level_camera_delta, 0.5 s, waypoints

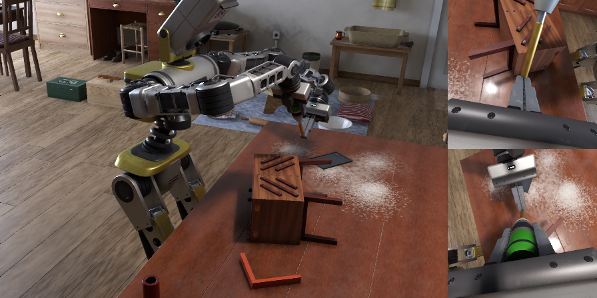R 246 575 1584, 29 81 50, 86 0 -50, 37. L 293 695 1665, -38 66 -65, -86 0 50, 1. Base. Camera 885, 1 41 91, 100 -2 0

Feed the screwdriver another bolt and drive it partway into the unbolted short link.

R498494497500500500463 L498496498498500501499
